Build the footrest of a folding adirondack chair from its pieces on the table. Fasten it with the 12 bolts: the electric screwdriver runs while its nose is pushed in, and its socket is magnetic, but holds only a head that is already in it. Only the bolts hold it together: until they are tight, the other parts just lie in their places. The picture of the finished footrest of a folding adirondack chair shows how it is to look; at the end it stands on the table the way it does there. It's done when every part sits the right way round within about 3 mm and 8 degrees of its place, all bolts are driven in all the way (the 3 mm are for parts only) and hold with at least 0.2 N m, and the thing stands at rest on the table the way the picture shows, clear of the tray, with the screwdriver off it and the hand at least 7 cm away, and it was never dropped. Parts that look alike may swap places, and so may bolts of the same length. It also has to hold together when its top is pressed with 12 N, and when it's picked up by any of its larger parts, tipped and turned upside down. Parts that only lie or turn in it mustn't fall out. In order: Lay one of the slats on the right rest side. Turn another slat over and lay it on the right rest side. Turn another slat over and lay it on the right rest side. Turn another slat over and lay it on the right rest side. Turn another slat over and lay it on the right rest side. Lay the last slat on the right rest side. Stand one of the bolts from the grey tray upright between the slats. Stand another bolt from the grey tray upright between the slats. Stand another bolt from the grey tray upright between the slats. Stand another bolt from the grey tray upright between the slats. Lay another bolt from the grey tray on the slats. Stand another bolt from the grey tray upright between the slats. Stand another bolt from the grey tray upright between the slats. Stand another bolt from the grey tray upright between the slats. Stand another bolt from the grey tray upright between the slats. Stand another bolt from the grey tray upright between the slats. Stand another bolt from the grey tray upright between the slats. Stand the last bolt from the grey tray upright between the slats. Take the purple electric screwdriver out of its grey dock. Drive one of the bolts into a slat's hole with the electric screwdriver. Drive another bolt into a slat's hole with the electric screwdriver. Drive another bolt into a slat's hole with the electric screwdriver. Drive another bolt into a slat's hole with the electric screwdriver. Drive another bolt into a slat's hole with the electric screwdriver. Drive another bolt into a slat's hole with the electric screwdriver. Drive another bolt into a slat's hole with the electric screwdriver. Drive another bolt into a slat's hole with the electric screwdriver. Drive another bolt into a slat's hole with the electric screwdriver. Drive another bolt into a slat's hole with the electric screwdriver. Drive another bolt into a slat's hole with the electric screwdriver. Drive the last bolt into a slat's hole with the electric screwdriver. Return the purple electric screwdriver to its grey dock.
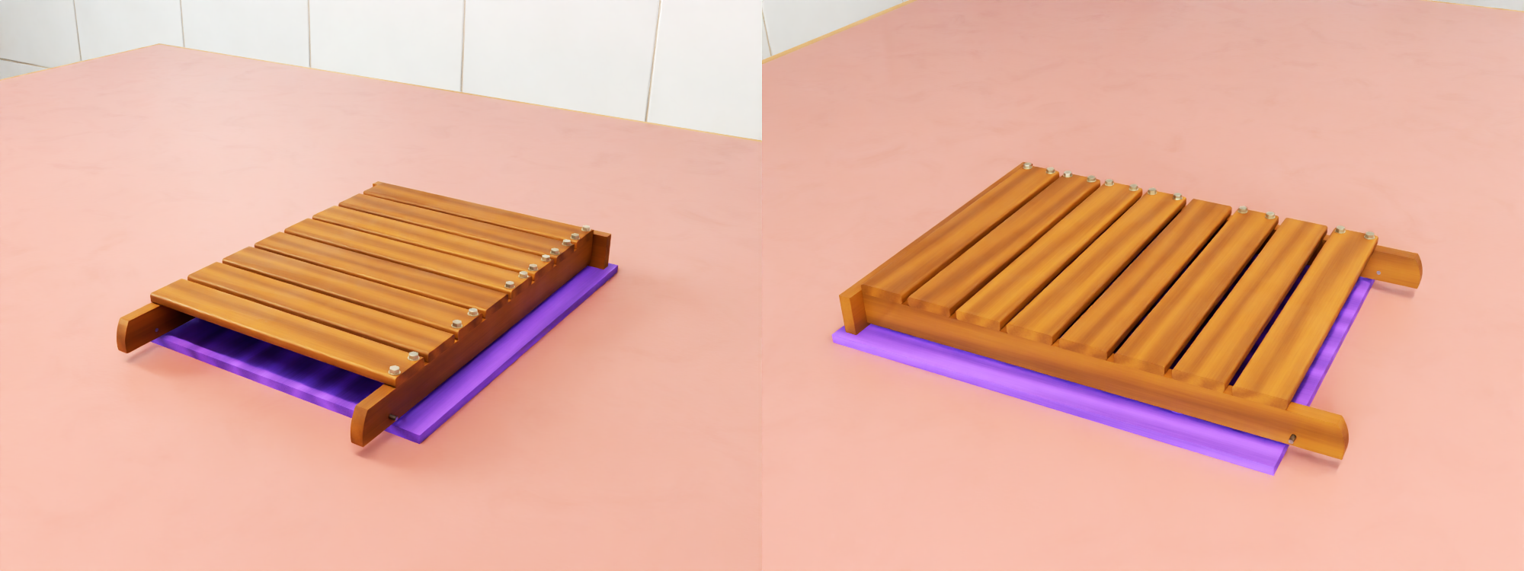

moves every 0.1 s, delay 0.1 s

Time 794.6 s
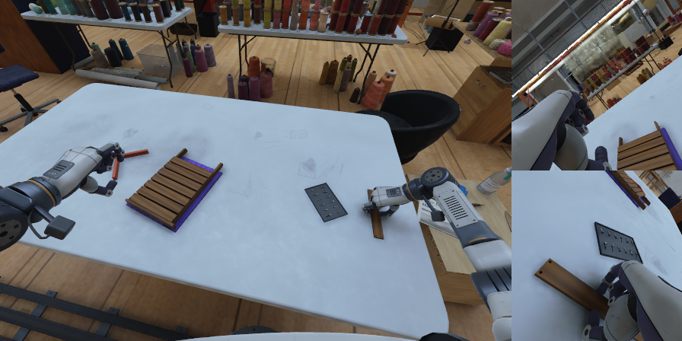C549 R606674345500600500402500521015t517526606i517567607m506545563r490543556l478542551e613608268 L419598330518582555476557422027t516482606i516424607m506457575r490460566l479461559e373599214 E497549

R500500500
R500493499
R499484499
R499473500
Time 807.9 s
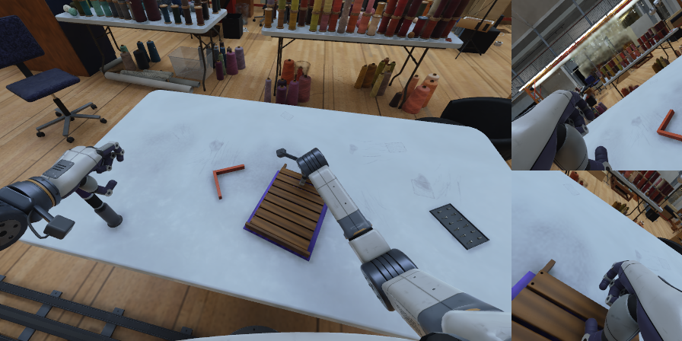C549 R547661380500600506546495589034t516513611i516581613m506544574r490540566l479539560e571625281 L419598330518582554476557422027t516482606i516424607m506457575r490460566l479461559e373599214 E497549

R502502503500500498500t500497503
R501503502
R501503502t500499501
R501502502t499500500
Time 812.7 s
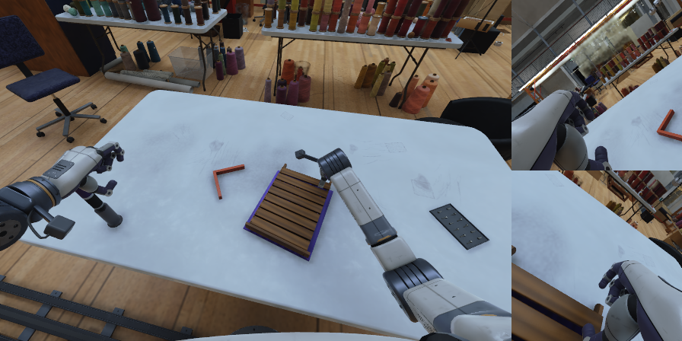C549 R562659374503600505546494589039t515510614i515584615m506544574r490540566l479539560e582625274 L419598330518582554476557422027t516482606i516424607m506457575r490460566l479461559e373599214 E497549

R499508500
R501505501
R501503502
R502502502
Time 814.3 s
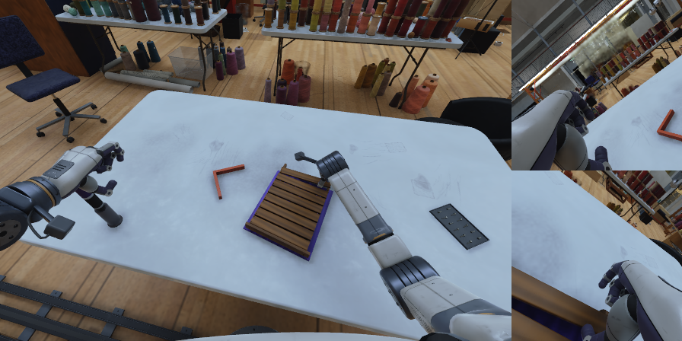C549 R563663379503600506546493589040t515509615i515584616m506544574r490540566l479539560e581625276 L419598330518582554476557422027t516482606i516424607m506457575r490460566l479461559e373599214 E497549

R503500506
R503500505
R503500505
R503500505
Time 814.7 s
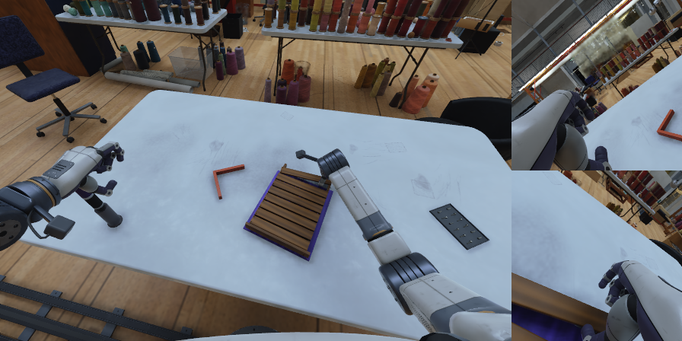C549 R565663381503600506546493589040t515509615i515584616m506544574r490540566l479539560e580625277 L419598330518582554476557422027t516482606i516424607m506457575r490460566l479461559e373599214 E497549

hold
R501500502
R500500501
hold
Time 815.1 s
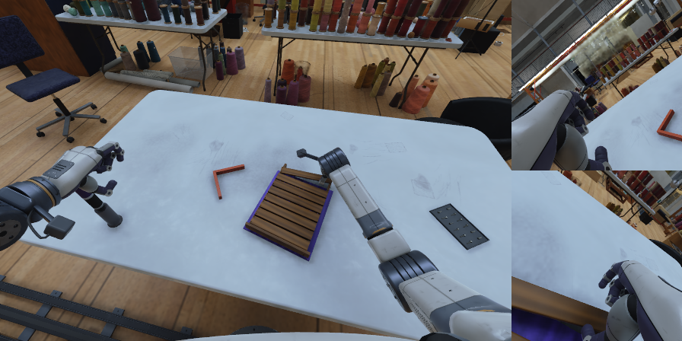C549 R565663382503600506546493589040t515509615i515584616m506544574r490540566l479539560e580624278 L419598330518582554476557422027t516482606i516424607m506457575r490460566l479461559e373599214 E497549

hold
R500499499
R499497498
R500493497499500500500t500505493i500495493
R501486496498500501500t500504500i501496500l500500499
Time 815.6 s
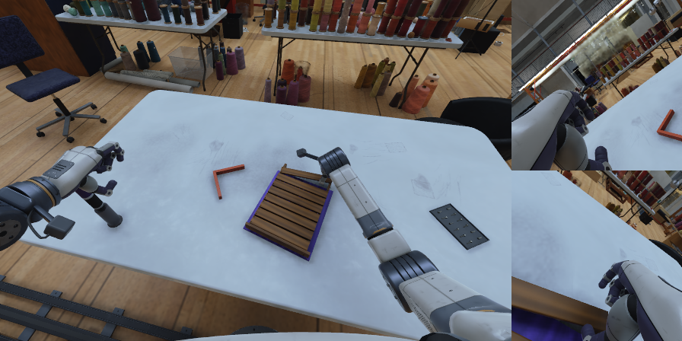C549 R565662382503600506546493589039t515510615i515584616m506544574r490540566l479539560e580624278 L419598330518582554476557422027t516482606i516424607m506457575r490460566l479461559e373599214 E497549

R502480495498500502500t500507499i501494499m500500497r500500498l500500497
R504478492497500502500t500509499i501491498r500500497l501500497
R504480491496500502500t500511496i501489495m500500497
R504485492t501507497i501493497m500500497r500500497l501501497
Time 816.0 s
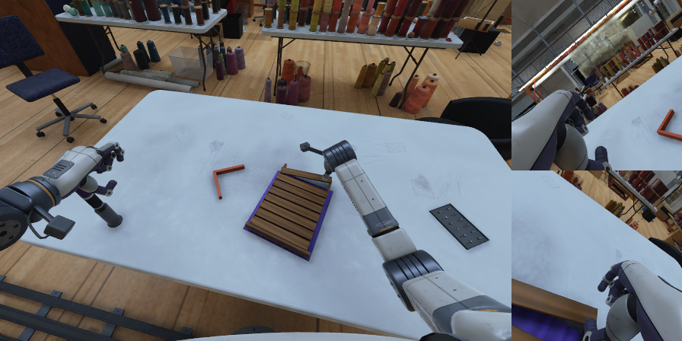C549 R566655379501600503546497589025t515519612i516573612m506544571r490540563l479539557e582623278 L419598330518582554476557422027t516482606i516424607m506457575r490460566l479461559e373599214 E497549

R502490495498500501500t501506495i501494495m500500497r500500497
R501495497t501494497i500506498m500500504r500500502l500500502
R500496499499500500500r500500502l500499503
Rt500494499m500500505r500499503
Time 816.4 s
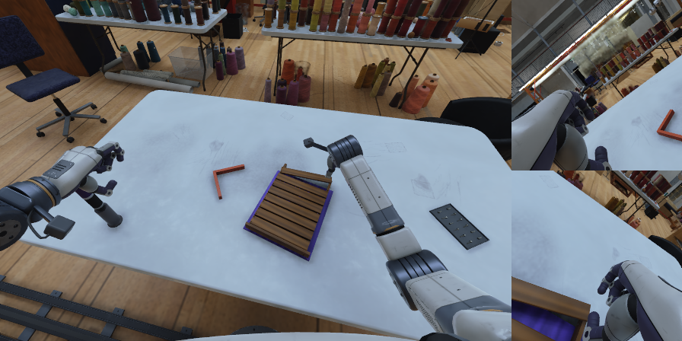C549 R567651377500600501546500589020t516522607i517571608m506544571r491540563l479540557e584623278 L419598330518582554476557422027t516482606i516424607m506457575r490460566l479461559e373599214 E497549

Rr500500502l500500502
R501501500
hold
Rr499500501
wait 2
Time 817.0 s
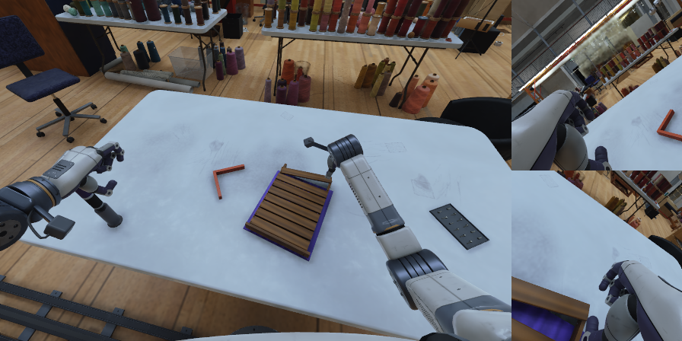C549 R567651377500600500546500589026t516519606i517575608m506544574r490540566l479539559e584622279 L419598330518582554476557422027t516482606i516424607m506457575r490460566l479461559e373599214 E497549

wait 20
Rt500498503i499502504
Rt501492511i498510512
Rt501482517i498521516
Rt497475513i500522511
Rt499478505i501517503
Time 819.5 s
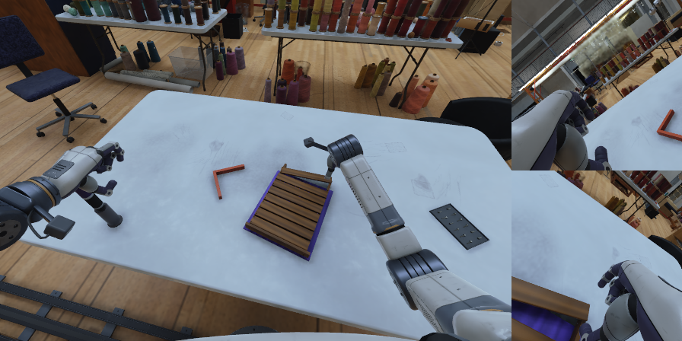C549 R567651377500600500546500589055t517501623i514597624m506544574r490540566l479539559e584622279 L419598330518582554476557422027t516482606i516424607m506457575r490460566l479461559e373599214 E497549

hold
Rt500495499i500504499
hold
hold
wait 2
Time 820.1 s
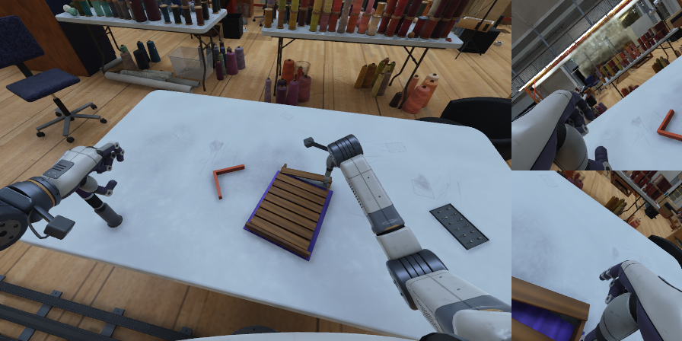C549 R567651377500600500546500589072t515488623i515606624m506544574r490540566l479539559e584622279 L419598330518582554476557422027t516482606i516424607m506457575r490460566l479461559e373599214 E497549

hold
R497500501500499500500t500513502i500487502e503498501
R491502503500497500500t500517502i500483502
R483504505500495500500t500514501i500485501
R475507507500492500500t500509500i500489500
R470508509500490500500t500509500i500489500
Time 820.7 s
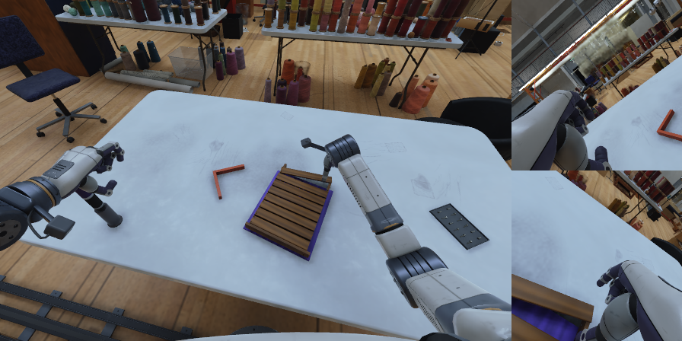C549 R564652378500600500543500590049t515503625i515590626m506544574r490540566l479539559e583622280 L419598330518582554475557422027t516482606i516424607m506457575r490460566l479461559e373599214 E497549

R469509509500490500500t500511500i500489500
R472508508500491501500t500509500i500495500
R478508506500493501500t500508500i500495500
R486508504500495500500t500500499i500495499m500500499
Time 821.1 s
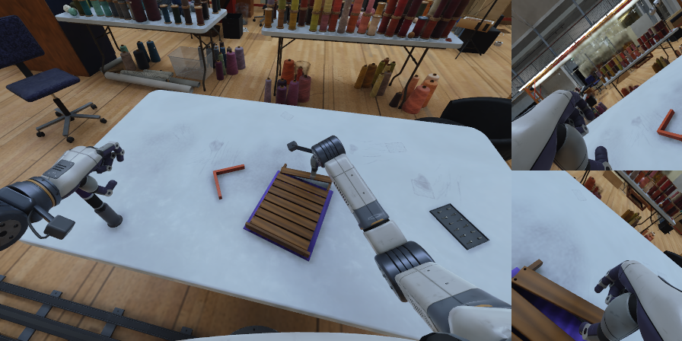C549 R551655381500600500529500596030t515515625i515578626m506544574r490540566l479539559e577622283 L419598330518582554476557422027t516482606i516424607m506457575r490460566l479461559e373599214 E497549

R493509502t500507498i501487498m500500497r500501498l500500498
R497510500t501515497i502482496r500500497
R499511500t501516497i502485497m500500497l501500497
R500511500t500496501i499510502m500500502r500500502l500500501
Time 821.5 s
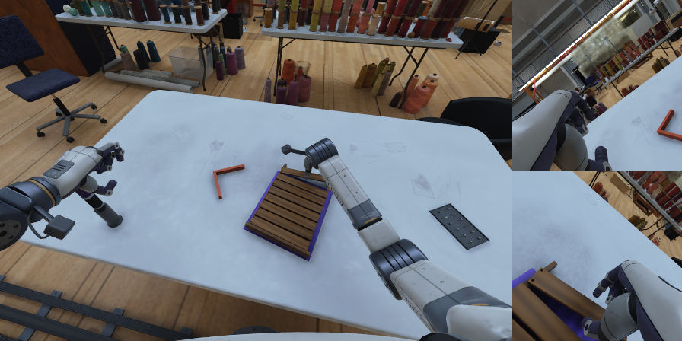C549 R548658382500600500526500596016t515523623i516565624m506544572r490540564l478540558e576622283 L419598330518582554476557422027t516482606i516424607m506457575r490460566l479461559e373599214 E497549

R501511501i498515503r500500502
R501510501
R500507500m500500501r500500501
hold
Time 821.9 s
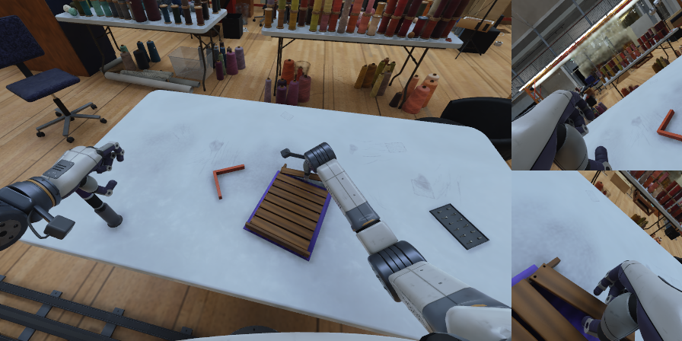C549 R548663382500600500526500596023t515520624i515573625m506544574r490540565l478539559e575623283 L419598330518582554476557422027t516482606i516424607m506457575r490460566l479461559e373599214 E497549

R500501500
Rt500504500i500498500
Rt500506500i500495500
hold
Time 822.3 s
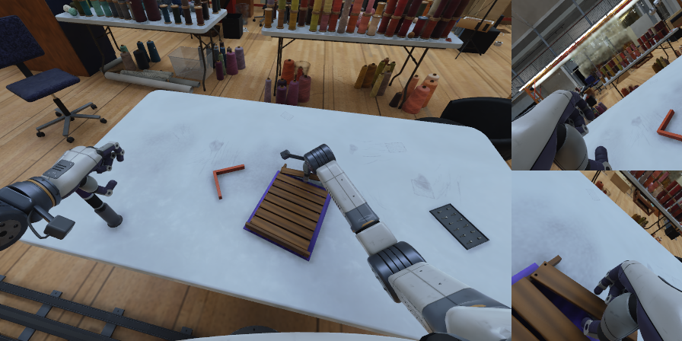C549 R548664382500600500527500596023t515521624i515573625m506544574r490540566l478540559e575623282 L419598330518582554476557422027t516482606i516424607m506457575r490460566l479461559e373599214 E497549

Rt500501500i500499500
Rt500506499i500494499m500500499r500500499
Rt501513497i502487497m500500497r500500497l501500498
Rt501519495i502482495
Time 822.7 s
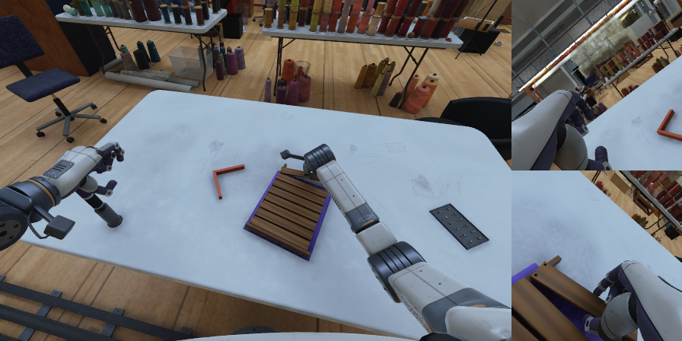C549 R548664382500600500527500596015t515526624i515569625m506544573r490540565l478540559e575623282 L419598330518582554476557422027t516482606i516424607m506457575r490460566l479461559e373599214 E497549

Rt501516496i502485496m500500497r500500497l501501497
Ri502485496m500500497r500500497
Rt502518495i503482495m500500497l501500498
Rm500500497r500500497l500500498
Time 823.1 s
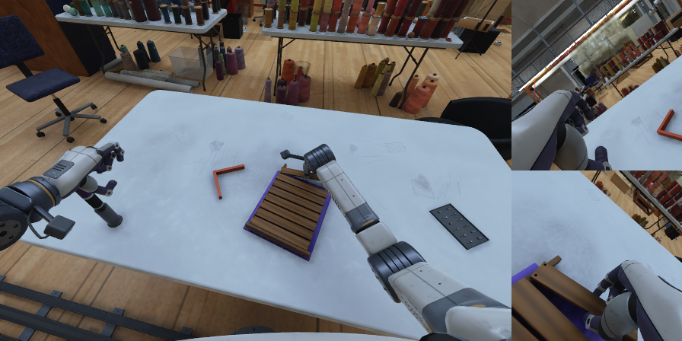C549 R548664382500600500527500596013t515527624i516567625m507544569r490540561l479540555e575623282 L419598330518582554476557422027t516482606i516424607m506457575r490460566l479461559e373599214 E497549

Rt502519494i502481494m500500497l500500498
Rm500500497r500501497l500500498
Rm500500497l500501498
Rr500501498l500501498
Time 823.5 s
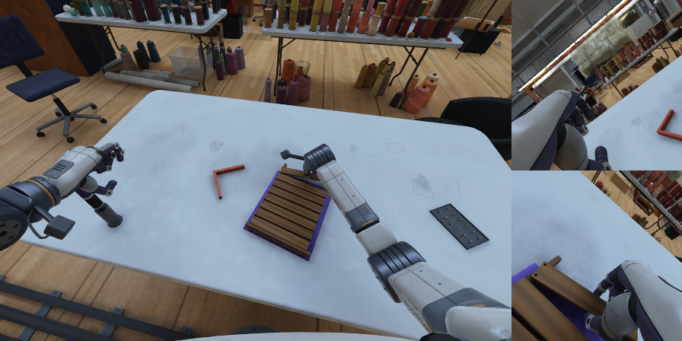C549 R548664382500600500527500596013t515527624i515567625m507544565r490540559l479540553e575623282 L419598330518582554476557422027t516482606i516424607m506457575r490460566l479461559e373599214 E497549

Rm500501498r500501498
Rl500501499
Rr500501499
Rr500502499
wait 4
R500499500
R500495500
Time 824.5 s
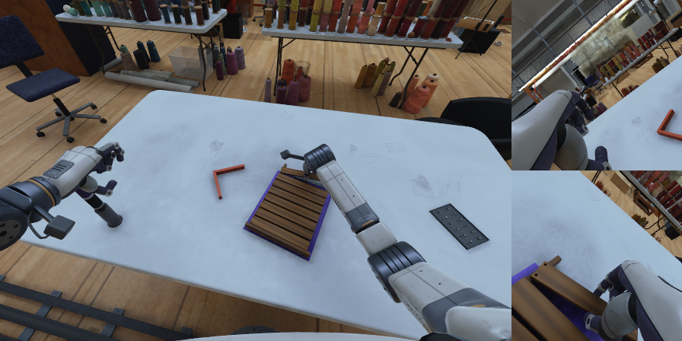C549 R548664382500600500526500596014t515527624i515567625m507545563r490543556l478542551e575623282 L419598330518582554476557422027t516482606i516424607m506457575r490460566l479461559e373599214 E497549

R500491500
R500486500
R500482500
R501476500t501519495
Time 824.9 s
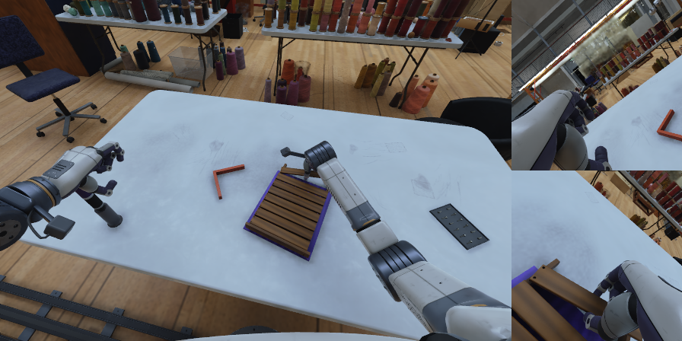C549 R548659382500600500526500596011t516529624i515565624m507545563r490543556l478542551e576622283 L419598330518582554476557422027t516482606i516424607m506457575r490460566l479461559e373599214 E497549

R505476499i503483495
R511480499500501500500
R520487498500503500500t501517495
R531495497500505500500
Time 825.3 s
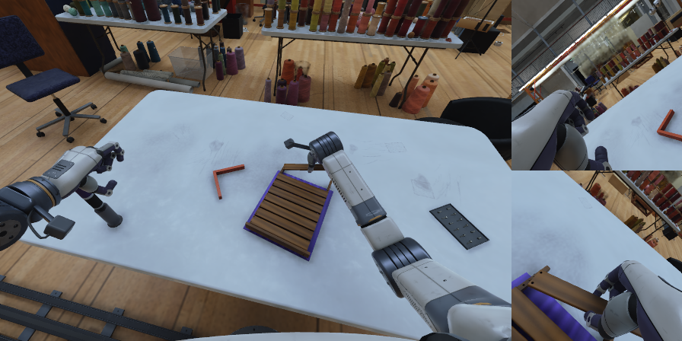C549 R552651382500600500528500596010t515530624i516565625m507545563r490543556l478542551e578621284 L419598330518582554476557422027t516482606i516424607m506457575r490460566l479461559e373599214 E497549

R538500497500506500500e521497493
R542503497500507500500
R542502498500507500500
R542503497500507500500
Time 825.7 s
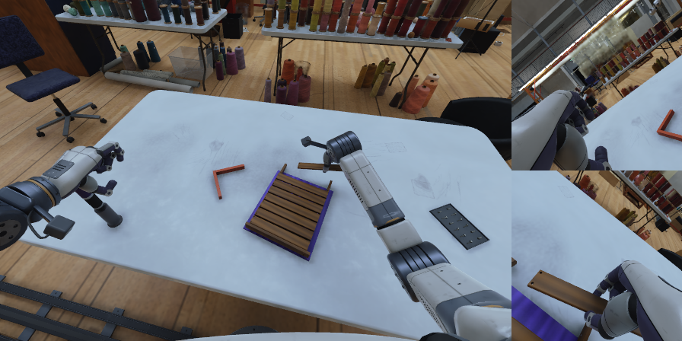C549 R566651381500600500535500593010t515530624i516565625m507545563r490543556l478542551e584620282 L419598330518582554476557422027t516482606i516424607m506457575r490460566l479461559e373599214 E497549

R541503497500506500500
R542503496500506500500
R542502496500507500500
R541502496500507500500
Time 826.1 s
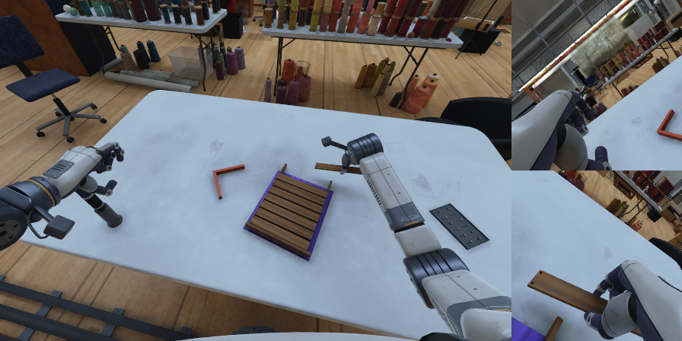C549 R585652380500600500545500590010t515530624i516565625m507545563r490543556l478542551e592619277 L419598330518582554476557422027t516482606i516424607m506457575r490460566l479461559e373599214 E497549

R541502495500507500500
R542501495500507500500
R543500495500507500500
R542502496500506500500
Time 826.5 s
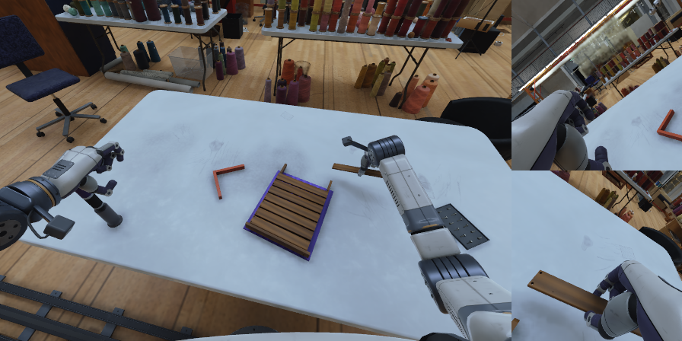C549 R599652378499600500552500585010t515530624i516565625m507545563r490543556l478542551e597618275 L419598330518582554476557422027t516482606i516424607m506457575r490460566l479461559e373599214 E497549

R542503496500506499500
R543503496500507499500
R542502496500507500500
R542502496500507500500
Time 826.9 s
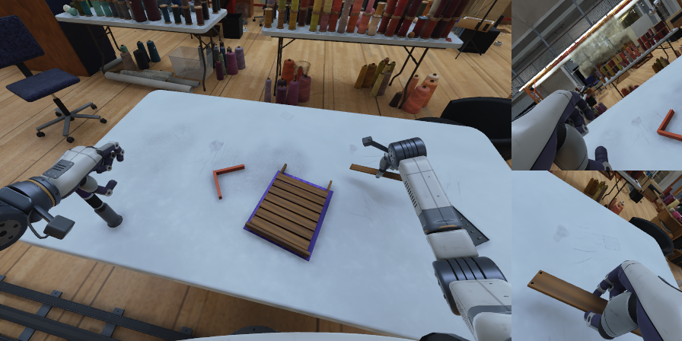C549 R618654376500600500560500580010t515530624i516565625m507545563r490543556l478542551e602615274 L419598330518582554476557422027t516482606i516424607m506457575r490460566l479461559e373599214 E497549

R541502496500506500500e513490500
R540502496500506500500t502517495
R537501497500506500500
R532501497500506499500
